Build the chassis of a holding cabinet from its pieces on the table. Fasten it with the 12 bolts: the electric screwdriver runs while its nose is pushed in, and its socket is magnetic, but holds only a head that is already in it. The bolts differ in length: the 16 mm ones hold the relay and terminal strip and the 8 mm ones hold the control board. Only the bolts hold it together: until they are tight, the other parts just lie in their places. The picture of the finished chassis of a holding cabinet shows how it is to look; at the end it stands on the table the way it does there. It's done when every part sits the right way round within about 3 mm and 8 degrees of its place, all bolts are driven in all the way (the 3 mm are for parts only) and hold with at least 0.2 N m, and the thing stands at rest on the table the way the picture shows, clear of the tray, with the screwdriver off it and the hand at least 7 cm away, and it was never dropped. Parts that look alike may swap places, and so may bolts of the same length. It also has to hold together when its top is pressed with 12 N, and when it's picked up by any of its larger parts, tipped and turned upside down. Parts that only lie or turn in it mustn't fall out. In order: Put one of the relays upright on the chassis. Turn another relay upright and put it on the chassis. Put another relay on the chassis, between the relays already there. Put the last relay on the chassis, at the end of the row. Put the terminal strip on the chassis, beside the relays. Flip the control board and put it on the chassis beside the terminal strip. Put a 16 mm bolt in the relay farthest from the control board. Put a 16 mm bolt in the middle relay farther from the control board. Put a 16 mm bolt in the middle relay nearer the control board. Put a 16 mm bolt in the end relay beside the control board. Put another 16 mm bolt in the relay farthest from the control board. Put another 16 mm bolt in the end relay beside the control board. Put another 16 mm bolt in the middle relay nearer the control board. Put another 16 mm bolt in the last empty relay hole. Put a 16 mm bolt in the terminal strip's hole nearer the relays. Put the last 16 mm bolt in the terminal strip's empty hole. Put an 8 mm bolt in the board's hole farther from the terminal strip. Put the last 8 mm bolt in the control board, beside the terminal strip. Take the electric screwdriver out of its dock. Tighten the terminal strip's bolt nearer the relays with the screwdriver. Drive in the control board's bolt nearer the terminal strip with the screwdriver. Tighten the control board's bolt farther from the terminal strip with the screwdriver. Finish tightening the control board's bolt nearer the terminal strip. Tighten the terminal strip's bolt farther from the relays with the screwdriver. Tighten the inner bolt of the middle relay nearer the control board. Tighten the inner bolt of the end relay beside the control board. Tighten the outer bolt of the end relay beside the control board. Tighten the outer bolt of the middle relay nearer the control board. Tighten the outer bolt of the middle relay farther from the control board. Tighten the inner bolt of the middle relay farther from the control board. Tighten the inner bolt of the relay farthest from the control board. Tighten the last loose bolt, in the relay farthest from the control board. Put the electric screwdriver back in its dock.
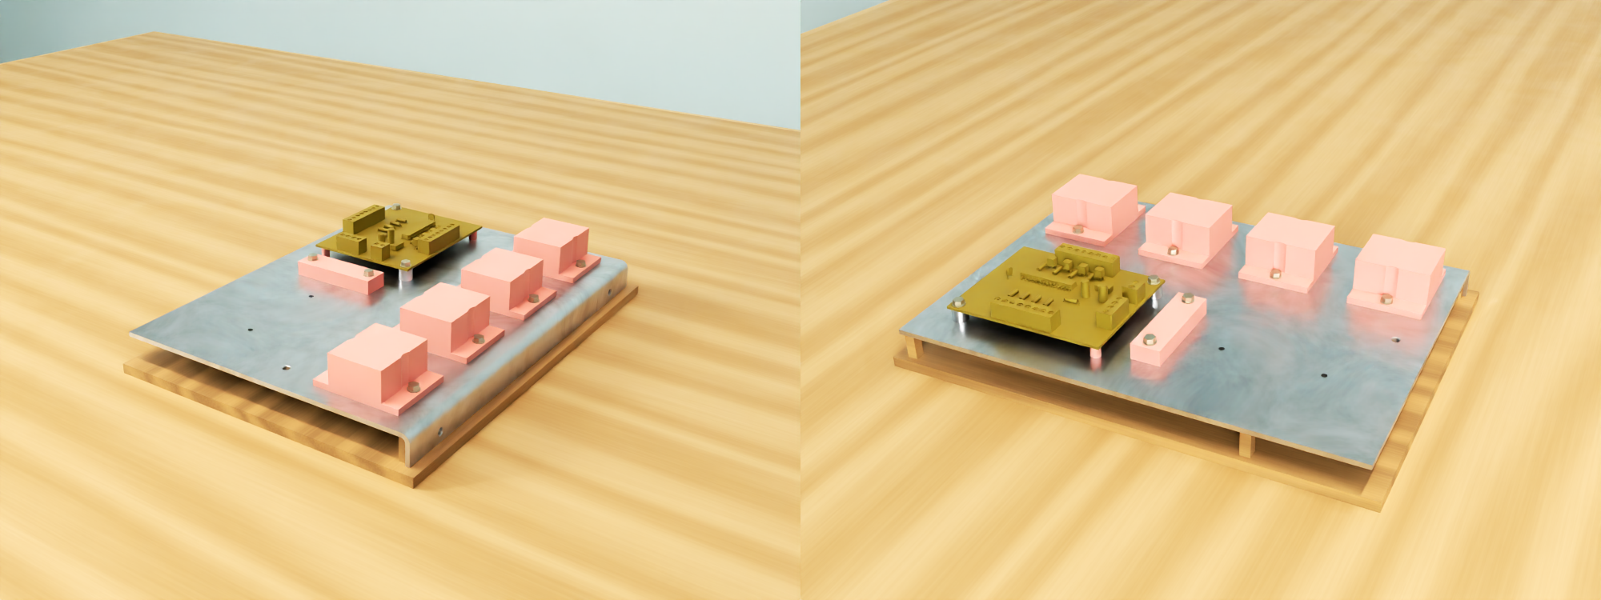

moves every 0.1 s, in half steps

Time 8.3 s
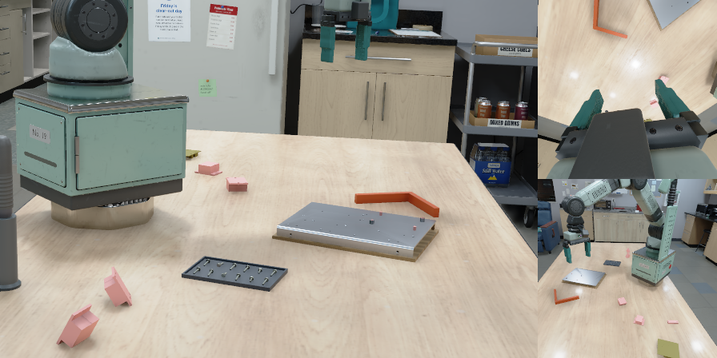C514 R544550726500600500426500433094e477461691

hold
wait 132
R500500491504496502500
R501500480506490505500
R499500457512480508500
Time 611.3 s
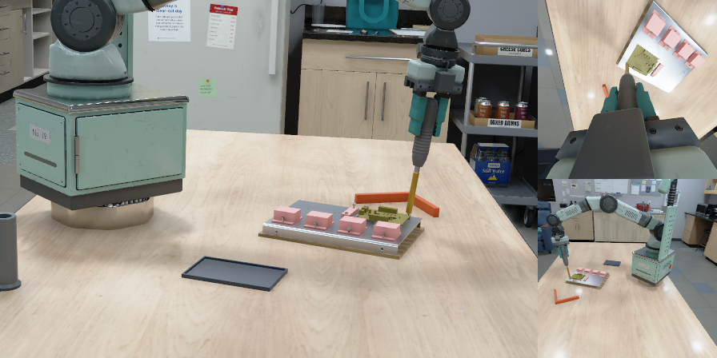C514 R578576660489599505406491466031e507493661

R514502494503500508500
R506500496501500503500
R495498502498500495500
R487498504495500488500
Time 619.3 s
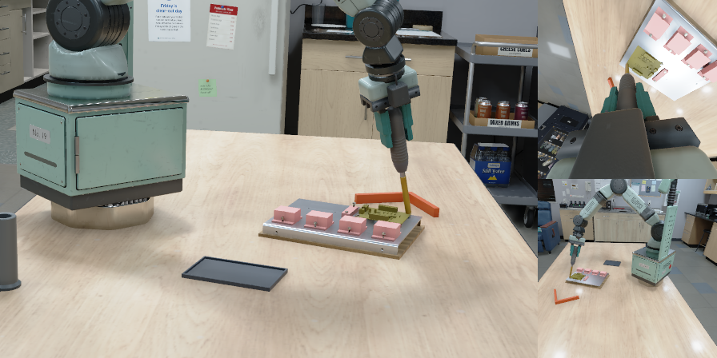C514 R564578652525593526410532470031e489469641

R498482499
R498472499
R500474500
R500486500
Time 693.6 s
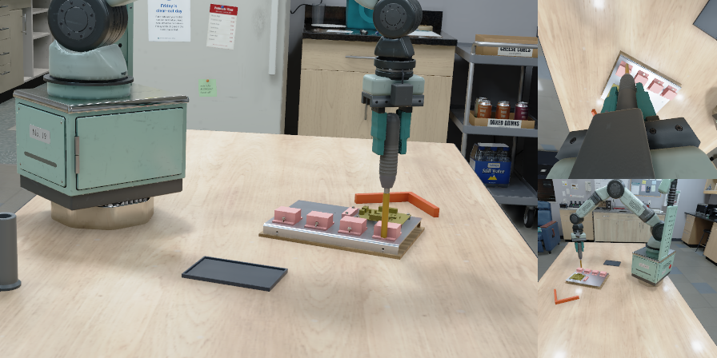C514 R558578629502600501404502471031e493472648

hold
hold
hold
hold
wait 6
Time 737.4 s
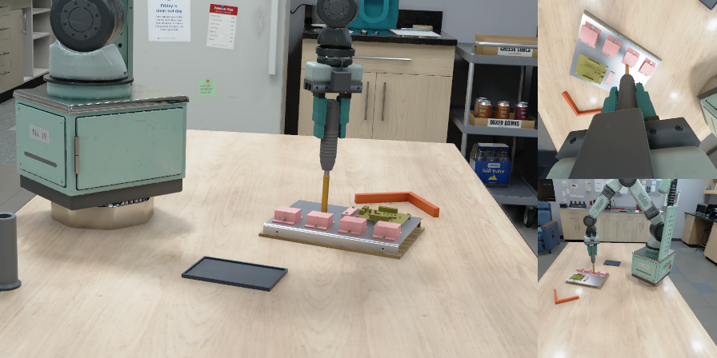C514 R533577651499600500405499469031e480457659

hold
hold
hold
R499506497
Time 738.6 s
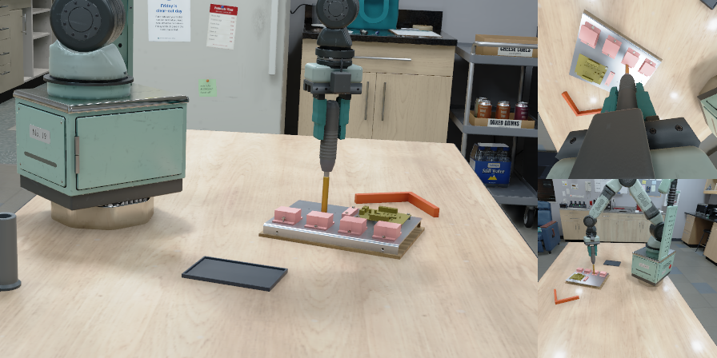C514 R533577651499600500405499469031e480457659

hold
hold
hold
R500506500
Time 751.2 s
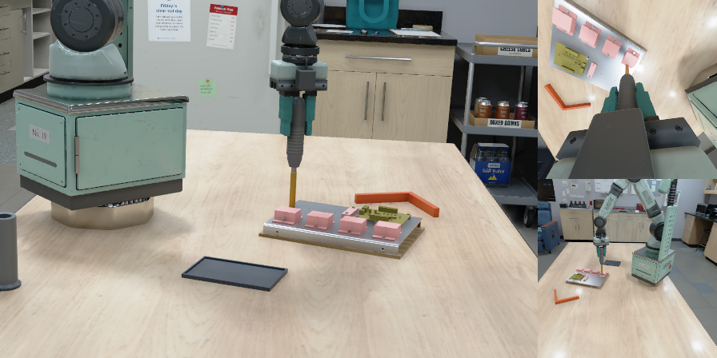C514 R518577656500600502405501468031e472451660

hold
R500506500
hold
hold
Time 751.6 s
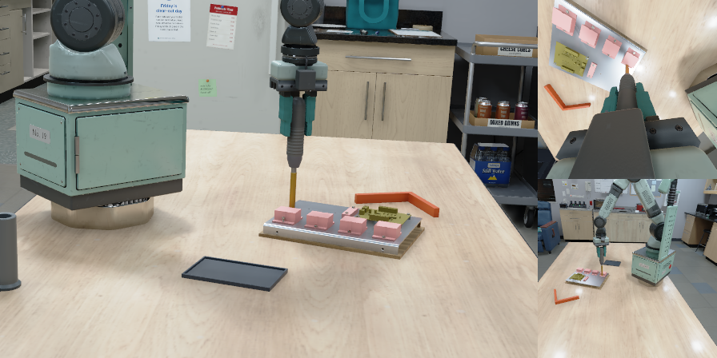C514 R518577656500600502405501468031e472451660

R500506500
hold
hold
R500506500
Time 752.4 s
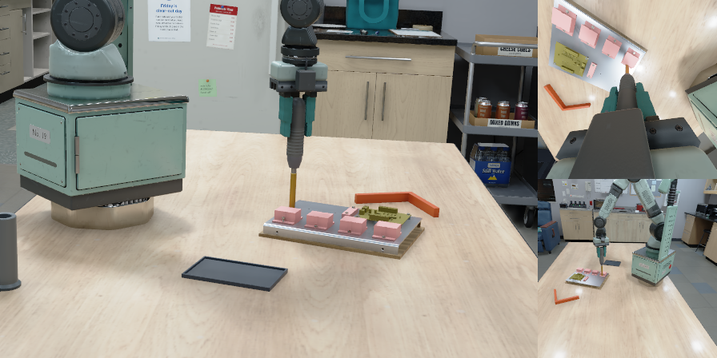C514 R518578656500600502405501468031e472451660

hold
R500506500
hold
R500506500
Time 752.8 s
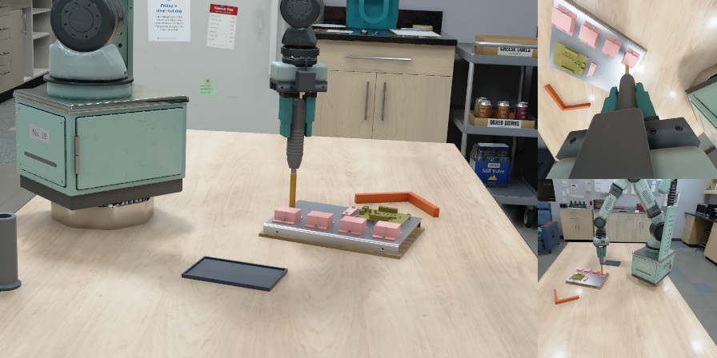C514 R518578656500600502405501468031e472452660

hold
R500508500
hold
hold
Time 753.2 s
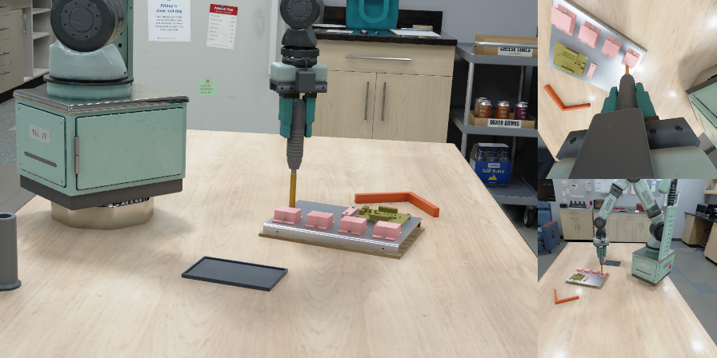C514 R518578656500600502405501468031e472452660

hold
hold
hold
hold
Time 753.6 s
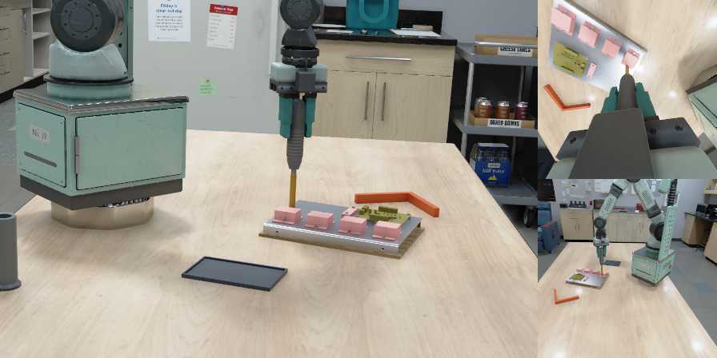C514 R518578656500600502405501468031e472452660

hold
hold
hold
hold
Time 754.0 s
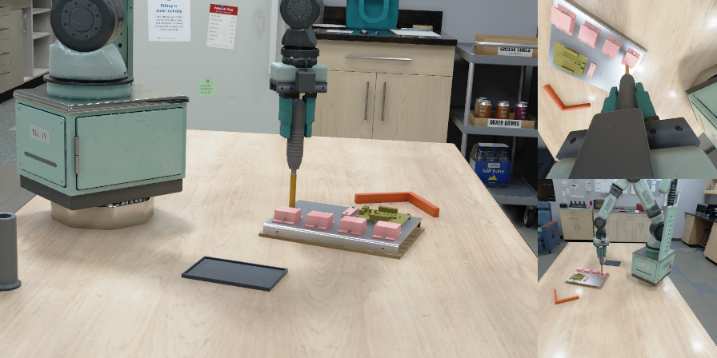C514 R518578656500600502405501468031e472452660

Re505504512
hold
R500502500
R500498500
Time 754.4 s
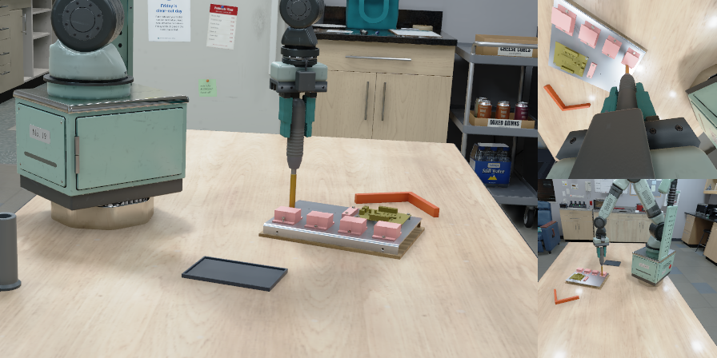C514 R518578656500600502405501468031e472452662

R504498504496500503500
R514500512491500509500
R519502521485500513500
R522502527481500515500
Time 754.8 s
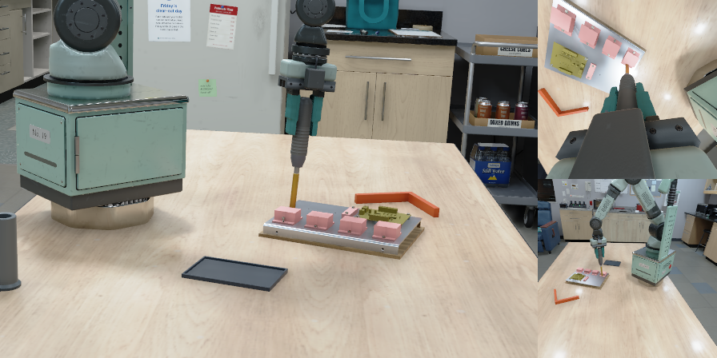C514 R521578660492599493405490469031e475454668

R524502528480500517500
R524502523483500516500
R522502522484500514500
R521502520487500513500
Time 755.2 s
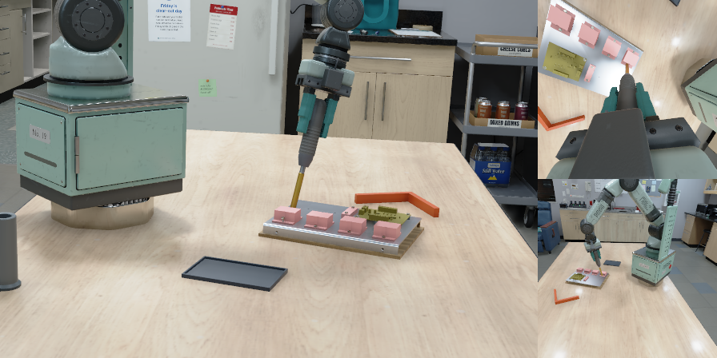C514 R526579665479596479408474471031e483462679

R515500514491500509500
R507498508494500504500
R503494504
R502490501
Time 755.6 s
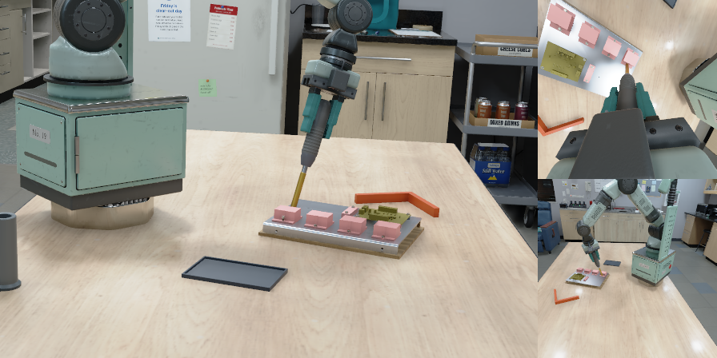C514 R527579666476594476409470473031e485465682

R503478499
R500470500
R504476502499500502500
hold
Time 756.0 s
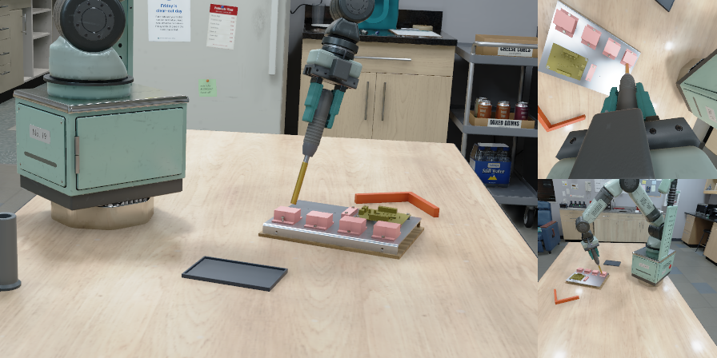C514 R528574666476594476409469473031e483463682

hold
hold
hold
hold
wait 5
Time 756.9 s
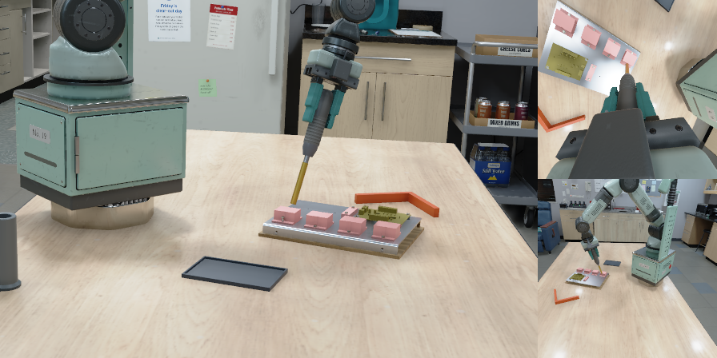C514 R528574666475594476409469473031e483463682

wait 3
R498498499
R498496499
R497488496501500498500
R491482487504500496500
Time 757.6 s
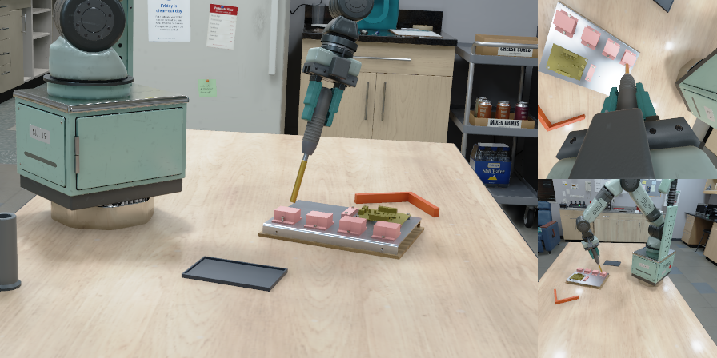C514 R527573665476594476409470473031e482462681

R479478471510500489500
R470478453517502484500
R463482444521502481500
R459488439521502479500
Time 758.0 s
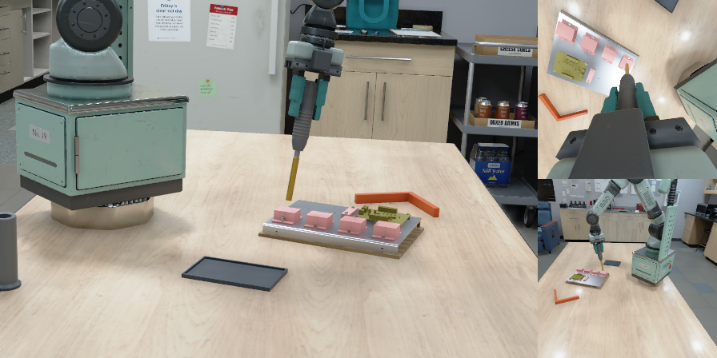C514 R520569655489599490405486471031e473453671

R459492444519502480500
R469496455514502485500
R482498469509502491500
R490498484504500496500
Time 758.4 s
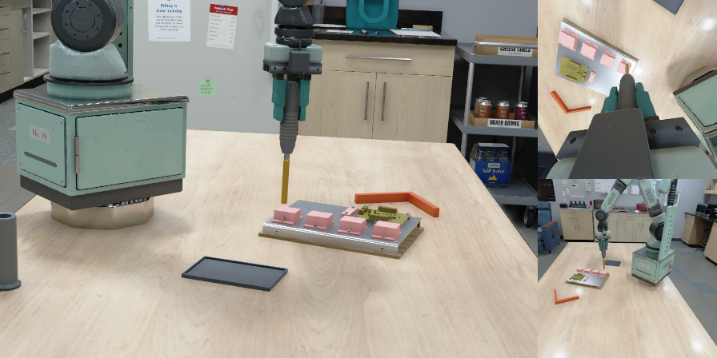C514 R514569647499600499404499471031e465447661

R495500488504500497500
hold
R498498499
hold
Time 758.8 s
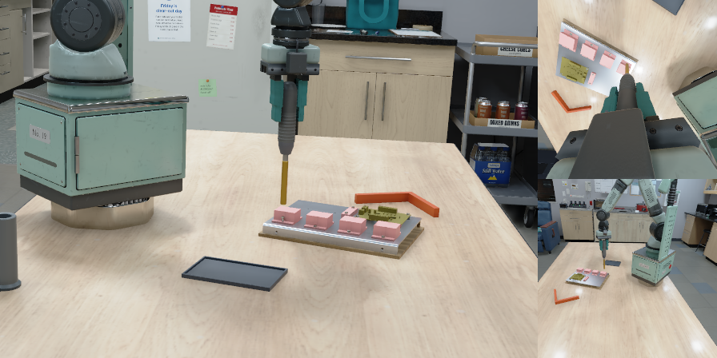C514 R513569645500600501404500471031e464447659

R500498500
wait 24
R501504503
R502514505
R499520506
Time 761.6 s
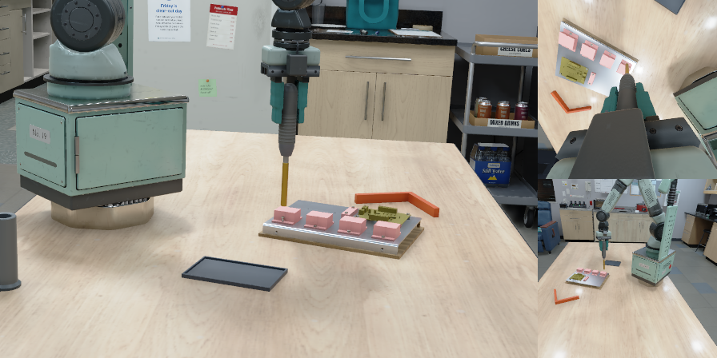C514 R514570646500600501404500471031e465447659

R498520504
R501516503
R501510503
R502508501
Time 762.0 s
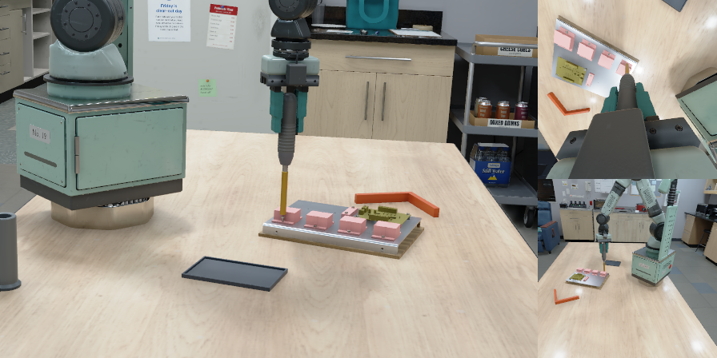C514 R514574647500600501404500471031e468449659

R502506501
R501504498
R500500496
hold
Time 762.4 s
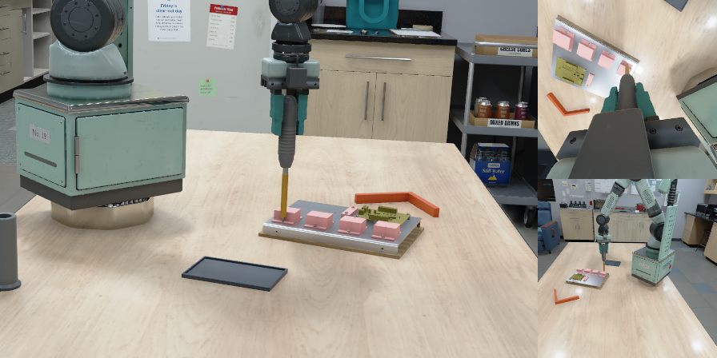C514 R514575646500600501404500471031e469450659

R500500500
hold
hold
R500500500
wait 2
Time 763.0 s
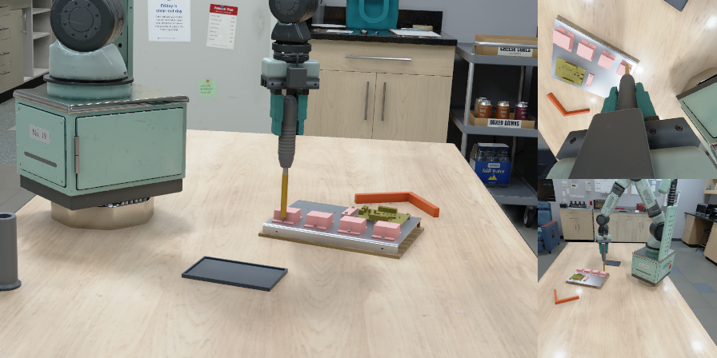C514 R514575647500600501404500471031e469450659

R500502500
R500504500
R500506500
R500508500
hold
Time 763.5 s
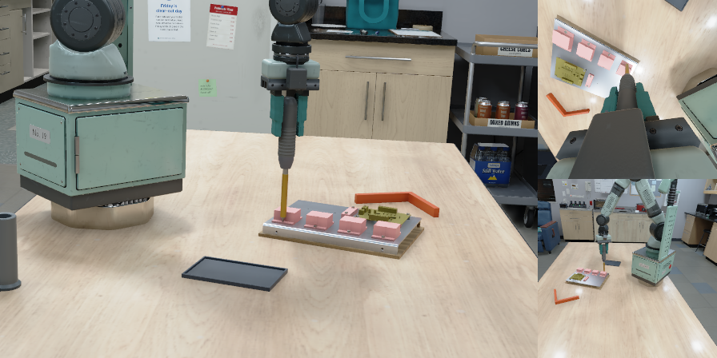C514 R514576647500600501404500471031e469450659

hold
hold
hold
R500506500
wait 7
R500500500
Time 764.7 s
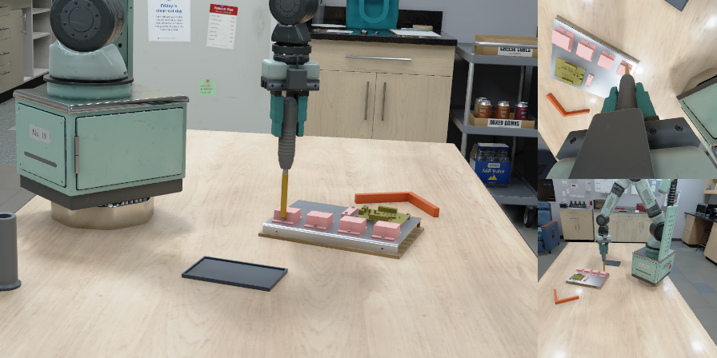C514 R514576647500600501404500471031e469450659

R500494500
R498494499
R496498500
R497500501
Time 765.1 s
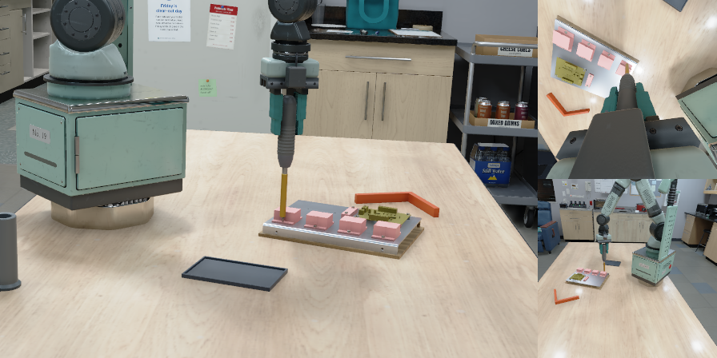C514 R513575647500600501404500471031e469449659

R499502502
R500502500
hold
hold
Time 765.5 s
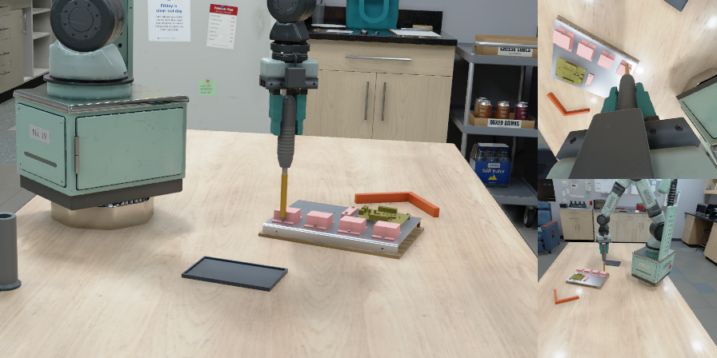C514 R513575647501600501404501471031e468449659

hold
hold
R498504499
R498506499
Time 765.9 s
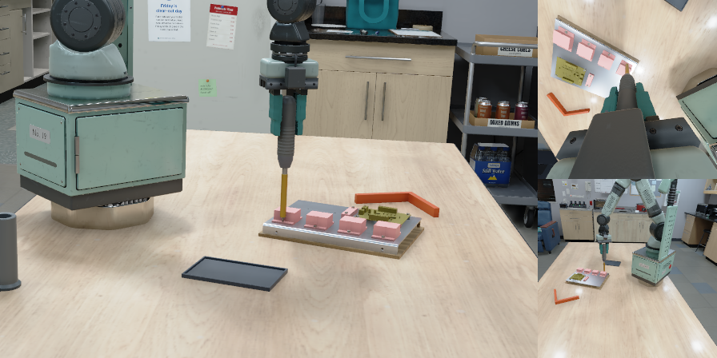C514 R513575647501600501404501471031e469449659

R498508499
hold
hold
hold
R499506502
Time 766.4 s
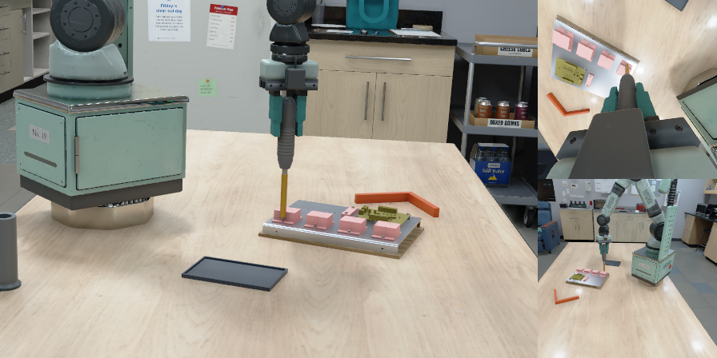C514 R513576647501600501404501471031e469450659

hold
hold
R498506499
hold
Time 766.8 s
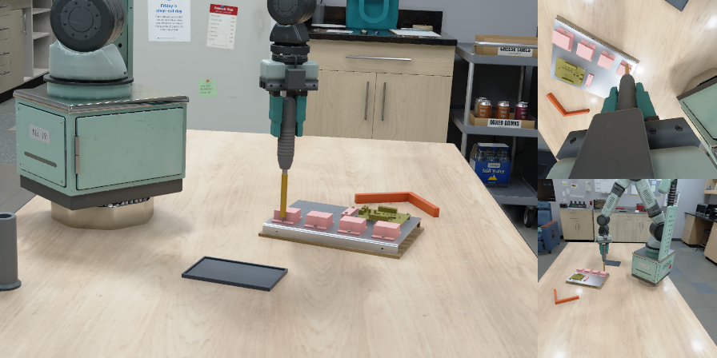C514 R513576647501600501404501471031e469450659

hold
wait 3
R498502499
R498496499
R500494500
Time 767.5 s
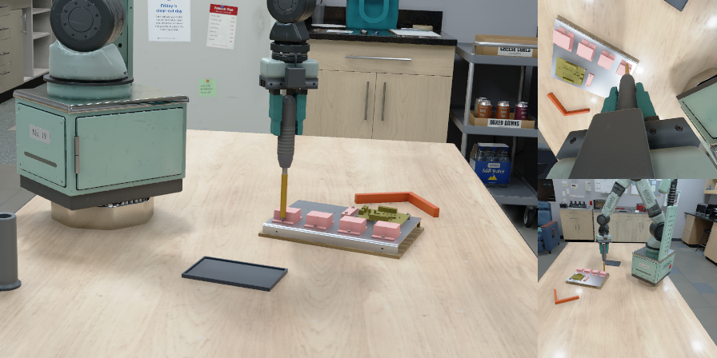C514 R513575647500600501404501471031e468449659

R502496501
R504498500
R503500499
R502502501
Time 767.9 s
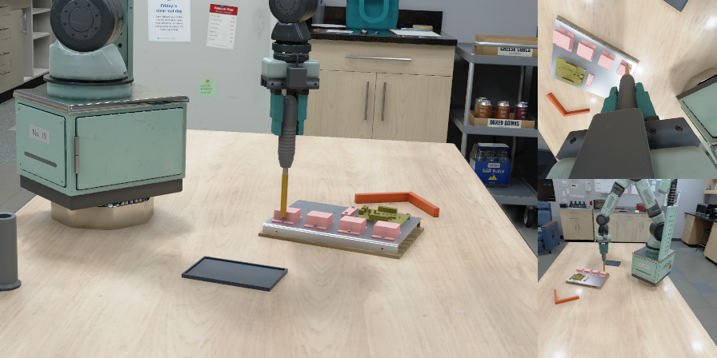C514 R514575647500600501404500471031e469450659

R500502500
hold
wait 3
R500504500
R500506500
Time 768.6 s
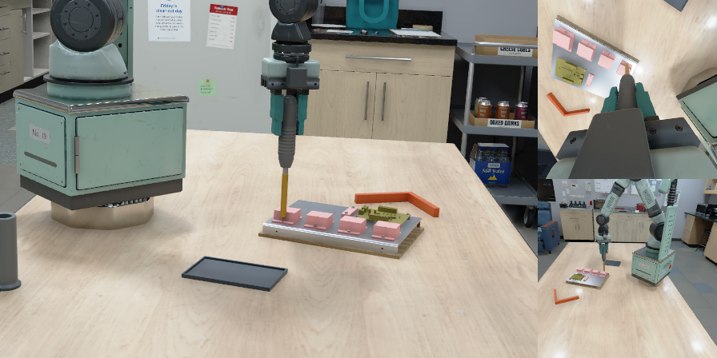C514 R514575647500600501404500471031e469450659

R500508500
hold
hold
hold
R500506500
hold
R500506500
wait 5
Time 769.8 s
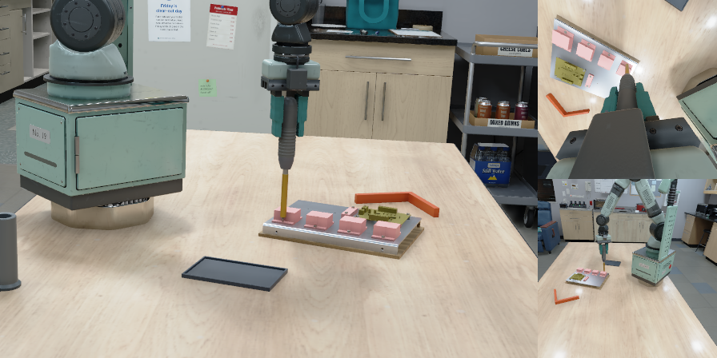C514 R514576647500600501404500471031e470450659

hold
R500488500
R500460500
R500458500
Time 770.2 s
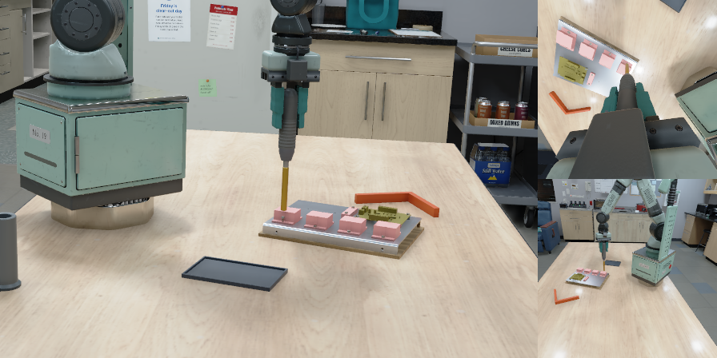C514 R514571647500600501404500471031e467448659

R500478500
hold
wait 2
Re497498492
R499496497
